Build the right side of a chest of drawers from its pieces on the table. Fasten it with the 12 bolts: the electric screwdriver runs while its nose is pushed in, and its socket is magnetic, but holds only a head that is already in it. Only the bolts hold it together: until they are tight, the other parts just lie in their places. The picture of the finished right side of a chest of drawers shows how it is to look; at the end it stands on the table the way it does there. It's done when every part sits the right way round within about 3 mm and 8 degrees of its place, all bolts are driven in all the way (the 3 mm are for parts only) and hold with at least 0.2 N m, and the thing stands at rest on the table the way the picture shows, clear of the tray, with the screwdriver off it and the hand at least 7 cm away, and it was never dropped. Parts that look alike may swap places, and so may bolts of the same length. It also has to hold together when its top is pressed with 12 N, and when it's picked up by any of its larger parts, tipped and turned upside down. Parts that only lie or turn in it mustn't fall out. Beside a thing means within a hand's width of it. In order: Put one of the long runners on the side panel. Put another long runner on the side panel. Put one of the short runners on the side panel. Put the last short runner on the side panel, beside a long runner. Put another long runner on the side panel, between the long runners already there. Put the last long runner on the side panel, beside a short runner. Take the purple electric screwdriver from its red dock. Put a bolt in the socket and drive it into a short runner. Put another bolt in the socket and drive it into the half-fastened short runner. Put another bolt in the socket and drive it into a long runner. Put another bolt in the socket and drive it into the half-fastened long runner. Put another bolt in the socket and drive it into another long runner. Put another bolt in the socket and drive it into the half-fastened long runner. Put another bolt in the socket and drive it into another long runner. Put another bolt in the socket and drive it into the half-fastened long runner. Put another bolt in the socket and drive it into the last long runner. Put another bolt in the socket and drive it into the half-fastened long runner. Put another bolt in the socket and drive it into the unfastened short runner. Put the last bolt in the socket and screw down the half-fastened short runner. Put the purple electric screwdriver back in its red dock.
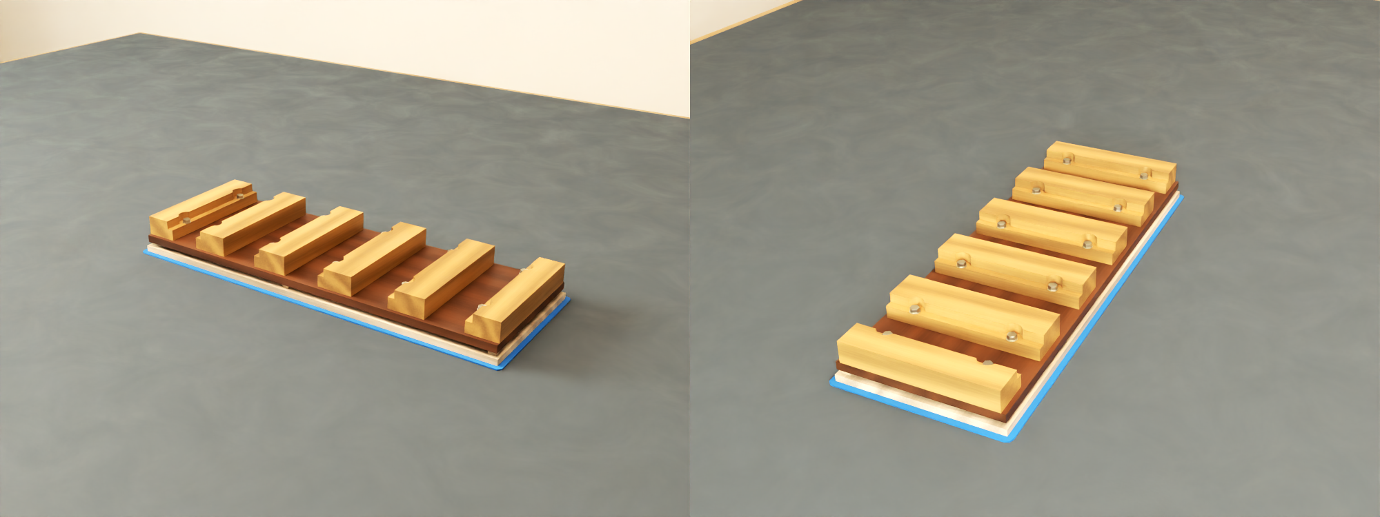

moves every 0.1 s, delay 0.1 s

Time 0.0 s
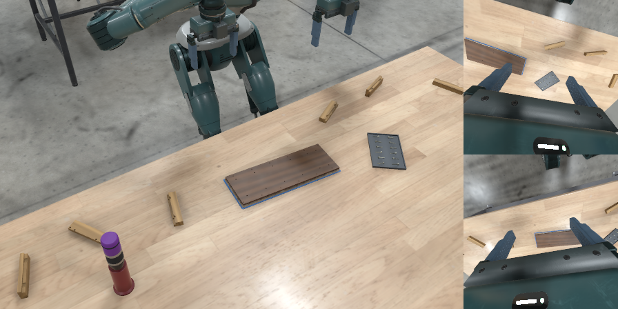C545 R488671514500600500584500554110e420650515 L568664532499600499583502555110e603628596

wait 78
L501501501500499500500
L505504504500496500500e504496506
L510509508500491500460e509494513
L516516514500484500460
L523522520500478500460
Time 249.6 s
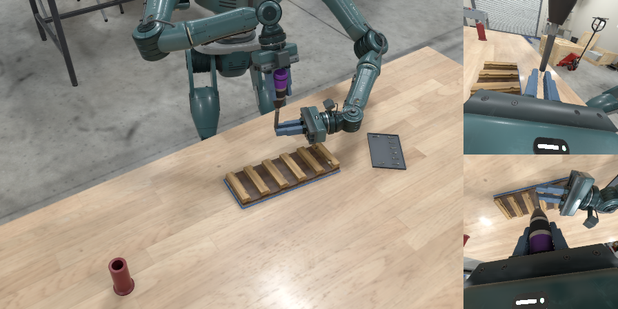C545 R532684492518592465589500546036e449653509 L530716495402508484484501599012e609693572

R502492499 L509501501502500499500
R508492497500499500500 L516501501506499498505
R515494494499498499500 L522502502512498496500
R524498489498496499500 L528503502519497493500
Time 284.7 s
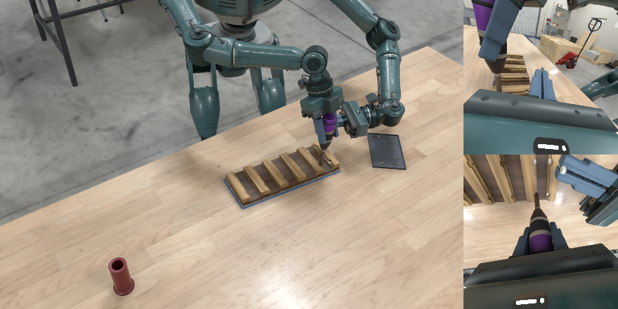C545 R565706476525592468579500562036e479660516 L560713500402508484484501599002e619687579

R500497500
R500496500
R500493501
R500489501
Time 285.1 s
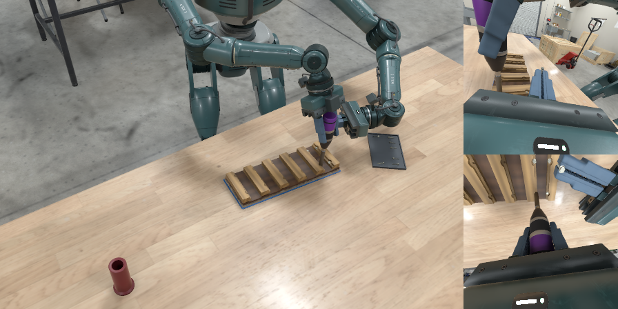C545 R565705475524592469579500561036e479659515 L560714500402508484484501599002e619687579

R500487501 L498499500
R500485501 L493501499
R500480501 L485502498
R495473502 L474502497
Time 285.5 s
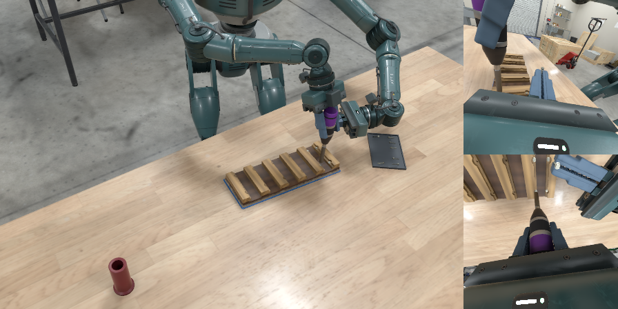C545 R565700476524592469579500561036e479657515 L559713499402508484484501599002e619687579

R489471505500502500500 L465502495
R480471509500503500500 L456504494e488505489
R473474514500504500500e474495492 L454505494
R465475518500506500500 L460504494e485507489
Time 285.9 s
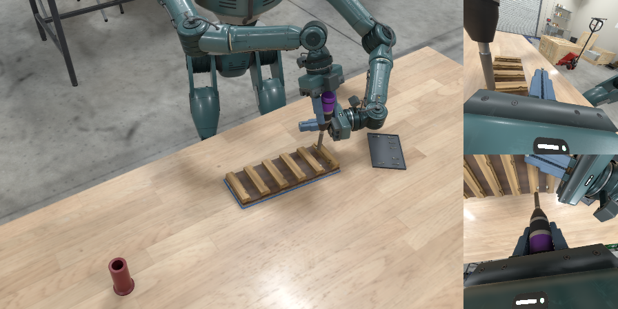C545 R561689478523592468580500560036e475652513 L545715497401508485485501599002e615690575

R460476522501507500500 L469503495
R457478522501507500500 L480502498
R459479520500507500500 L489499499
R465487517500506501500
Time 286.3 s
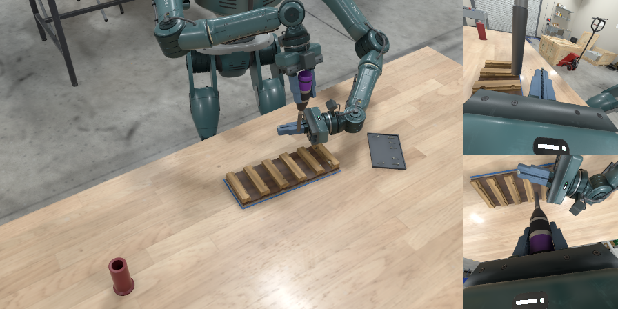C545 R545679486521592466585500552036e461651510 L531716495401508485485501599002e610692571

R473494513501505501500
R483500508
R491503505500501500500
hold
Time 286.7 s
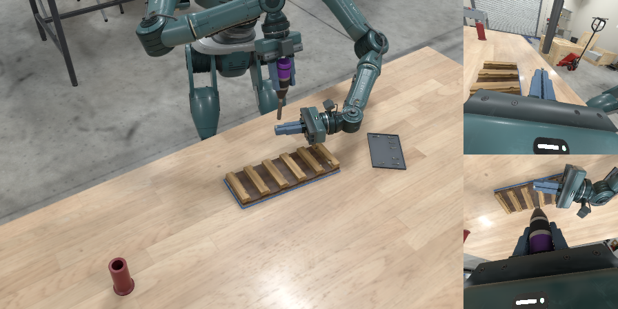C545 R533676491518592465589500546036e451650509 L530716495402508484484501599002e609692571

R499501501
R499500500
hold
hold
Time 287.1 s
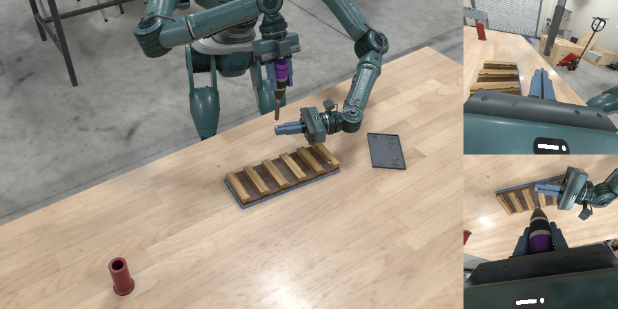C545 R532677492518592465589500546036e450650509 L530716495402508484484501599002e609692571

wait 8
R500501500
R501507500
R501514500
R500514500
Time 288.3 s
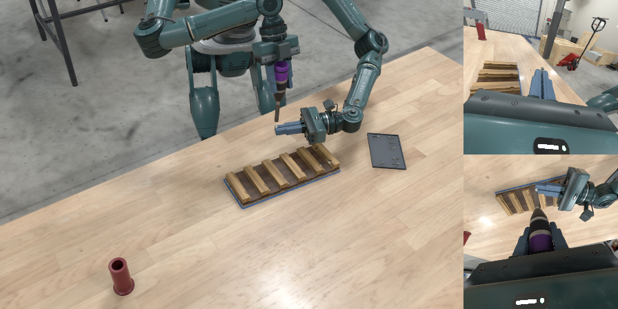C545 R532679492518592465589500546036e450651509 L530716495402508484484501599002e609692571

R499510500
R499506501
R500504501
R500504500
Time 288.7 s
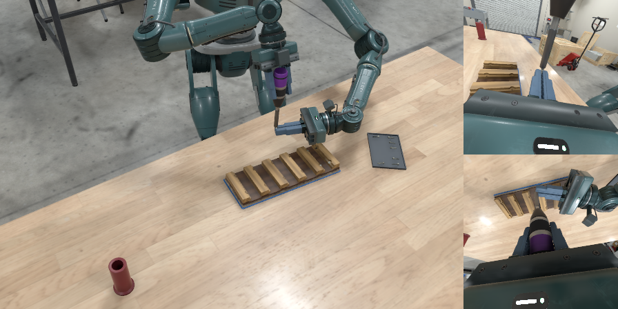C545 R532683492518592464589500546036e449654509 L530716495402508484484501599002e609692571

R500504500
R500505500
R500506500
R500506500
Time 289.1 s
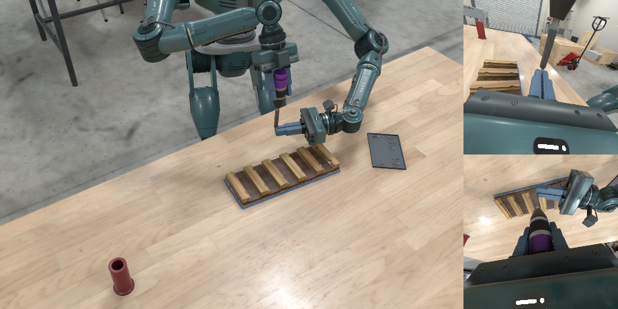C545 R532684492518592464589500546036e449654509 L530717495402509484484501599002e609692571

R500505500
L499496500
hold
R499504500
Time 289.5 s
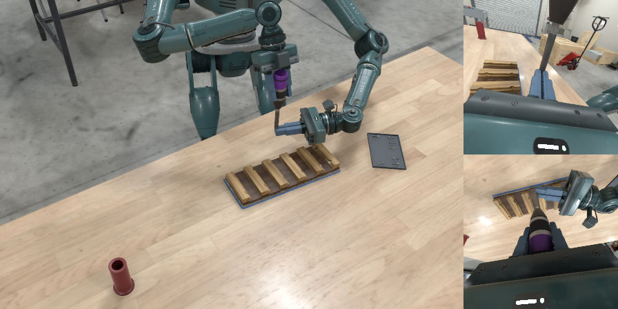C545 R532685492518591464589500546036e449655509 L530716495402509485485501599002e609692571

R499503500
R499501500
R499499500
hold
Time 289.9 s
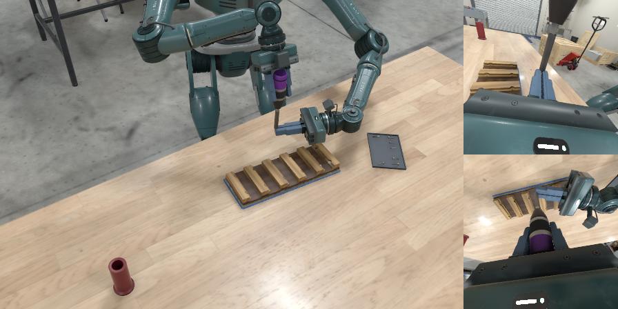C545 R532684492519592464589500546036e449655509 L530716495402508484484501599002e609692571

R500500500
hold
hold
hold
hold
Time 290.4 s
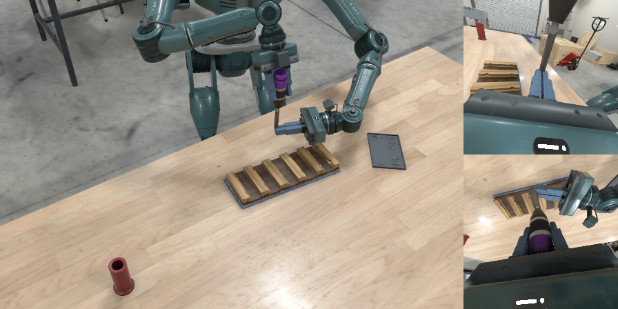C545 R532684492519592465589500546036e449654509 L530716495402508484484501599001e609692571

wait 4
L500499500500500500511
L500500500
hold
hold
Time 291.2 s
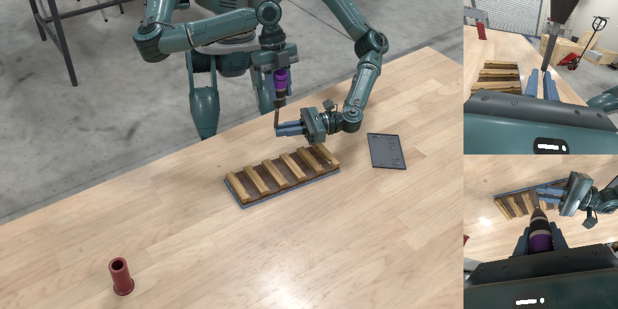C545 R532684492518592465589500546036e449654509 L530716495402508484484501599012e609692571

hold
R500497500 L502499501
R501493500 L506500501
R503491499500499499500 L513501501500500498505
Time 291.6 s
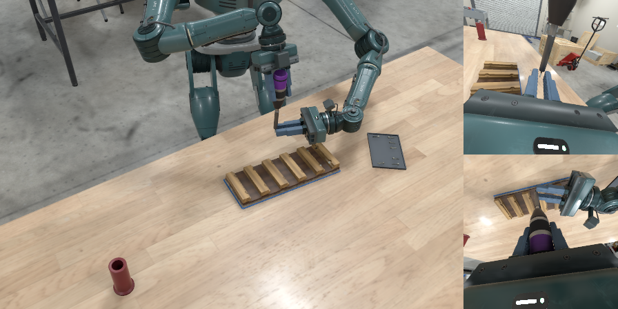C545 R532684492518592465589500546036e449654509 L531716495402508484484501599012e610692571

R507494497499498499500 L521503502500500494500
R512503493498496498500 L532504501500500488500
R517514489496493498500 L543505499501500483497
R518524488496492498500 L552507497501501477500
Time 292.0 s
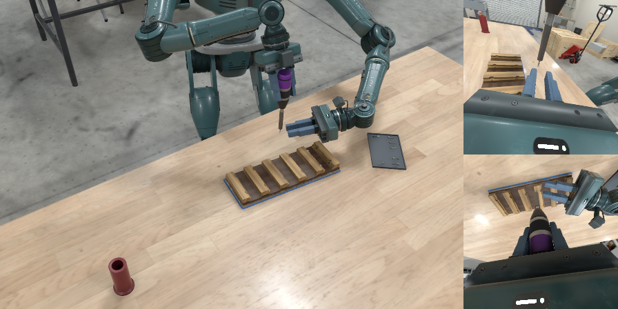C545 R536684490521591464587500550036e450654509 L541717496403520484484503599017e614689573

R518529490496493497500 L556508497501501473500
R513527493497495498500 L558508496500502470500
R507522496498496499500 L559508497501502470500e513464496
R503514498 L560507496501502470500
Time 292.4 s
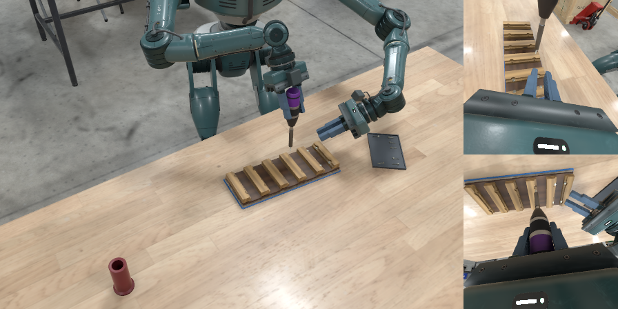C545 R542695486527588461582500558036e452659510 L565720494418555486488507599014e623675573

R500508500 L561506496502503470500
L560506497502503470500
R500500500 L560506497502503469500
L560507498502504469500
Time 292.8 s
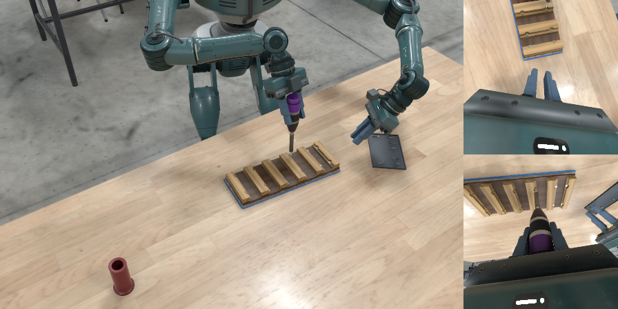C545 R542698485528588461581500559036e452661510 L590723493448585490495508600014e625663571

L560507496503504470500
L555508496503503473500
L546509496503503477500
L534511498502503483500
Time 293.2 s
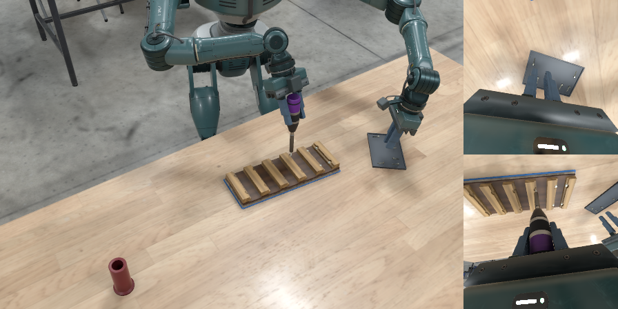C545 R543698485528588462581500559036e452661510 L615725492486599496502505600014e624657567

L521511499502502489500
L510510500501501494500
L503507500
L500504501
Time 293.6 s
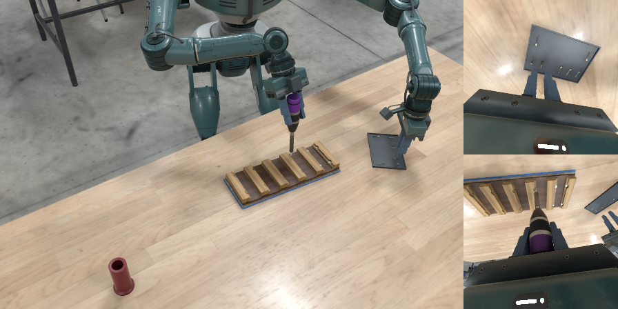C545 R543698485528588462581500559036e452661510 L623729491500600498505502600014e622657564

hold
hold
L500500500
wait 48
R499500501 L500503500500500500497
R499503501 L500509500500500500496
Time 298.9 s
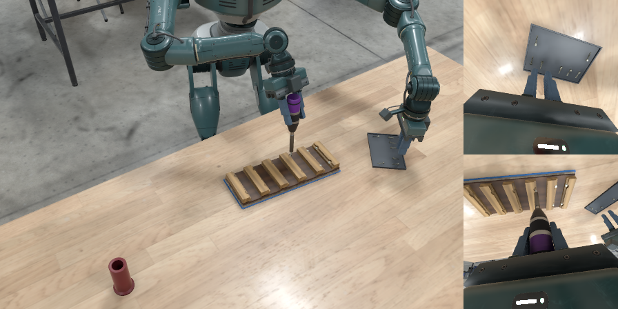C545 R543698485528588462581500559036e452661510 L623730492500600498505502600014e622657564

R500506501 L500515500
R500506501 L500519500
R500503501 L500518500
R499501501 L500513499
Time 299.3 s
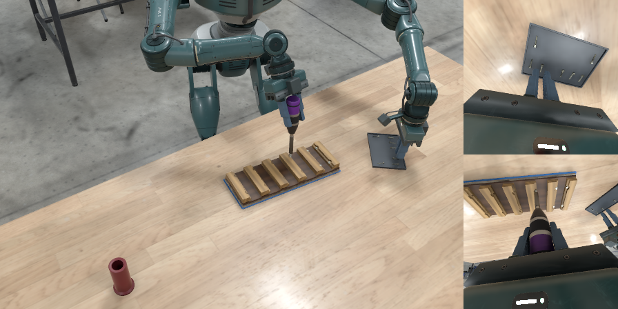C545 R543700486528588462581500559036e452662511 L623735492499600498505502600010e620660564

L500507500
R499500501 L500503500
hold
hold
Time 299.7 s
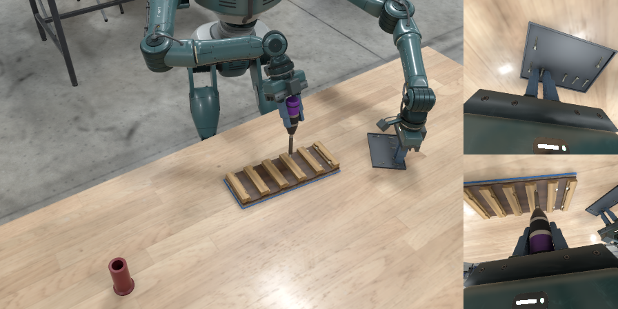C545 R542701486528588461581500559036e452662511 L623739491500600498505502600010e619662563

R500500499502500501500
R503500497504500503500
R505499495505500504500
R505500495504500503500
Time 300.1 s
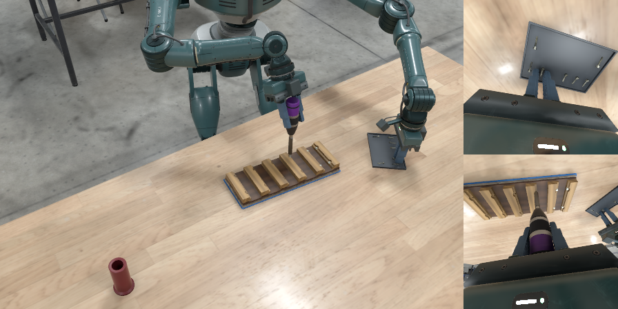C545 R543701485527589464581500559036e453662511 L623739491500600498505502600010e619662563

R503500496503500502500
hold
hold
R501499500
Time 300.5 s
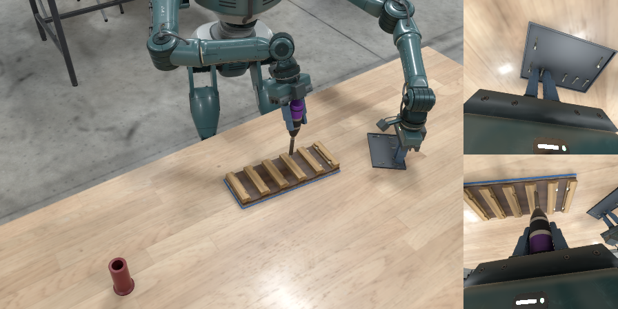C545 R544702484524592468581500559036e456661511 L623739491500600498505502600010e619662563

hold
hold
hold
R500499500
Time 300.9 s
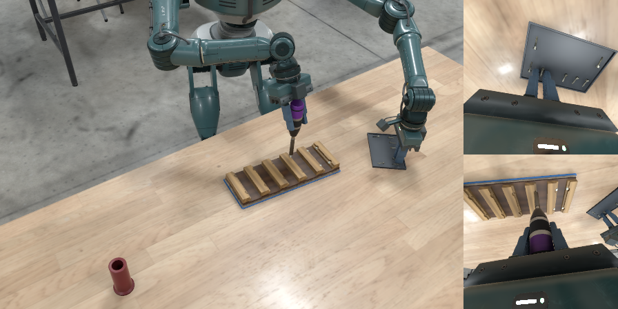C545 R544702484523592468581500559036e457661511 L623739491500600498505502600010e619662563

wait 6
R500500500 L500502500500500500497
R500501500
R500503500
R500504500 L500502499500500500497
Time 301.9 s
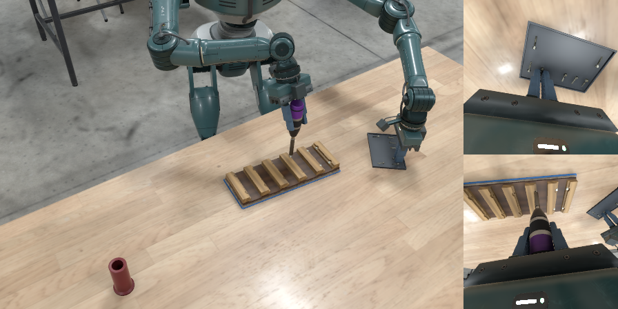C545 R544702484524592467581500559036e457661511 L623739492500600499505501600005e619662563

R500504500
R500503500
R500503500 L499502500
R500505500
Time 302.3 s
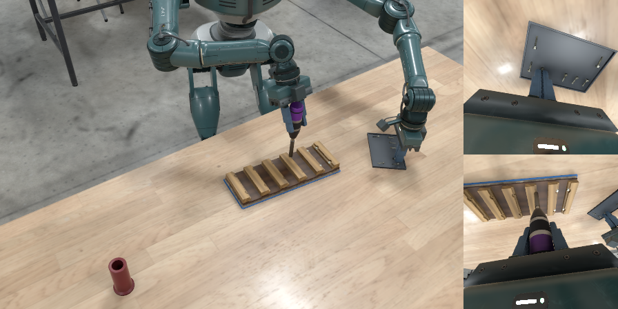C545 R544703484524592467581500559036e456662511 L623739491500600499505501600002e619662563

R500507500 L499502500500500500509
R500507500
R500507500
hold
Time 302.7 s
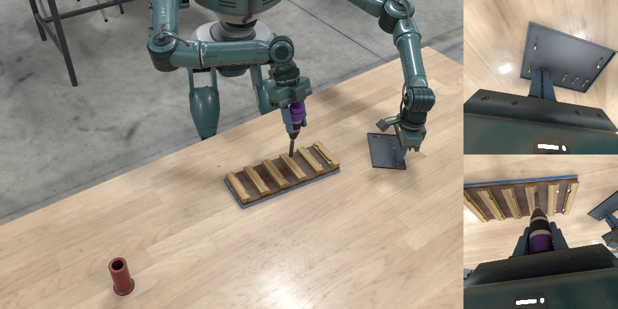C545 R544704484524591467581500559036e456662511 L623739491500600498505502600002e619662563

hold
hold
L500500500
L500497501
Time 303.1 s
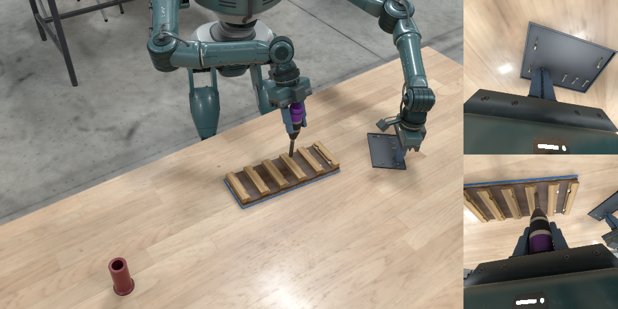C545 R544704484524591467581500559036e456662511 L623739491500600498505502600002e619662563

L499491501
R500506500 L497484500499500501500
L491480500499499505500
L481480500499499511500
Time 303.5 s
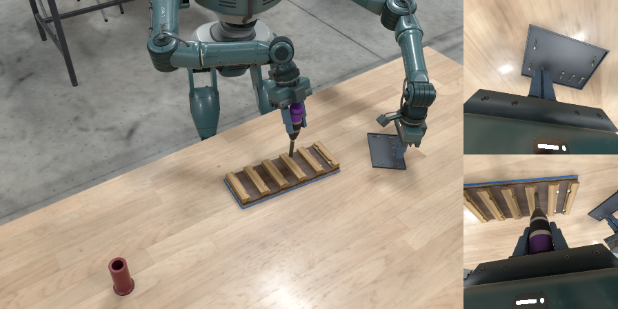C545 R544705484524592467581500559036e456662511 L622734492499600498504503600002e621660564

L468482500498498517500
R500506500 L454487502498497524500e507502509
L444491503497496529500
R499506500 L440491504497496532500
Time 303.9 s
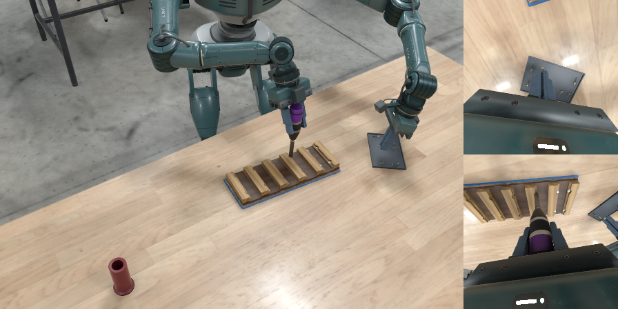C545 R544705484524592467581500559036e456663511 L607728492472596494500506600002e623659567

L439489505497497534500
R500506500 L439489505498497535500
L440490505499497535500
L441490504499497534500
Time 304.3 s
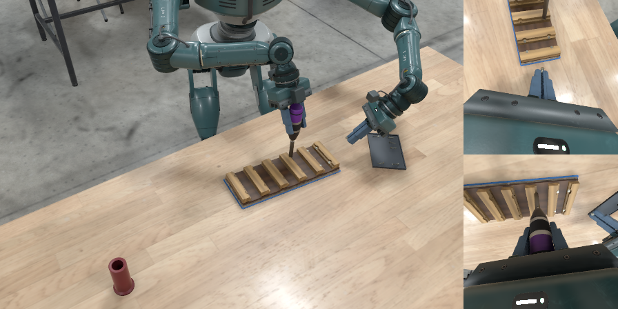C545 R544705484524591467581500559036e456663511 L581723494432572489492508599002e625667572

R500506500 L442488504499497534500
L442487503499498533500
L448487503499498531500e485530502
R500506500 L458489504499499526500
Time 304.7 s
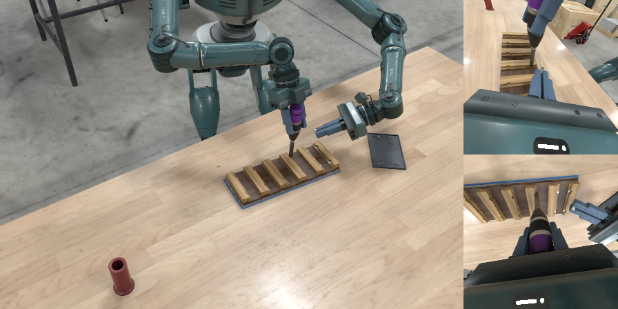C545 R544705484524592467581500559036e456663511 L557718496407532485486504599002e621680575

L470491503500499519500
R500506500 L482494502500500512500
L491497501500500506500
R500506499
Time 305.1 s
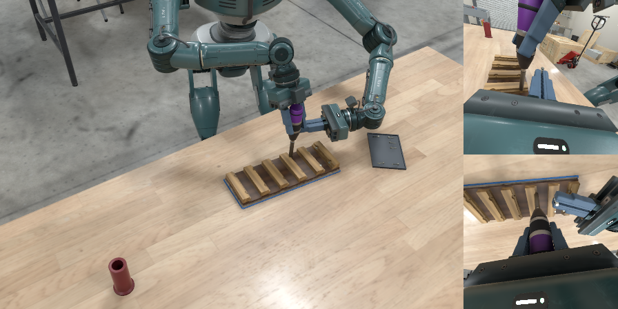C545 R544705484524592467581500559036e456663511 L545715497402509484484501599002e616688575

hold
hold
R500506500
hold
